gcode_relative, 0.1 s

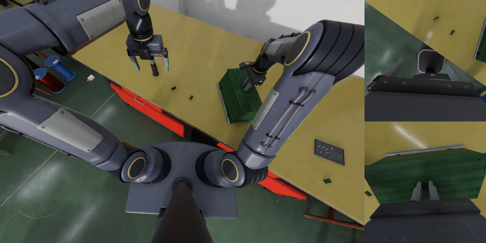R 499 -334 911, 0 1 -100, 99 15 0, 17. L 421 145 1094, 1 0 -100, 0 -100 0, 110. Base. Camera 31 2 1469, 39 2 -92, 5 -100 0

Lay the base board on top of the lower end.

T1 G91 G1 X0.1 Y-0.1 Z-0.4 A0.0 B0.0 C0.0 S0.3
